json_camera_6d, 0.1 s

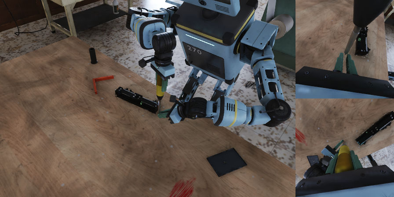R 58 -54 955, -1 73 68, -50 -59 63, 35. L 67 77 1065, -69 18 70, 49 -60 64, 11. Base. Camera 879, 1 -73 -68
{"right": {"position": [0.058, -0.054, 0.955], "rotation": [-0.867, 0.334, -0.369, -0.498, -0.595, 0.632], "gripper": 0.035}, "left": {"position": [0.067, 0.077, 1.065], "rotation": [-0.534, -0.781, -0.324, 0.485, -0.597, 0.639], "gripper": 0.011}, "base": [0.000, 0.000, 0.000]}

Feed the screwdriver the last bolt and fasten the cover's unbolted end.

{"right": {"position": [0.058, -0.055, 0.954], "rotation": [-0.867, 0.334, -0.369, -0.498, -0.594, 0.632], "gripper": 0.025}, "left": {"position": [0.069, 0.077, 1.064], "rotation": [-0.534, -0.781, -0.323, 0.486, -0.596, 0.639], "gripper": 0.011}, "base": [0.000, 0.000, 0.000]}
